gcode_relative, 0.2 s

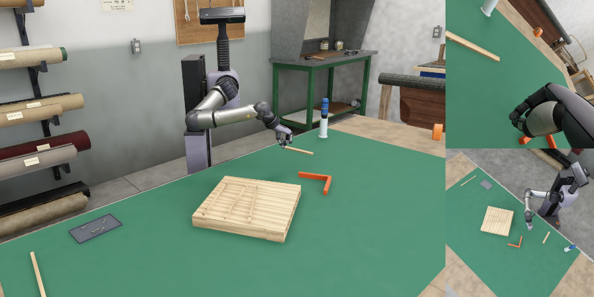R 336 -413 101, 0 0 -100, 97 26 0, 0, tips 7 39 102, 15 40 103, 5 37 62, -9 34 55. Base. Camera 243 -1834 654, -11 92 -37, 99 10 -4

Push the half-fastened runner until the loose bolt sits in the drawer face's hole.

G91 G1 X-20.1 Y-42.2 Z-1.8 A0.1 B0.0 C-4.1 S0.4
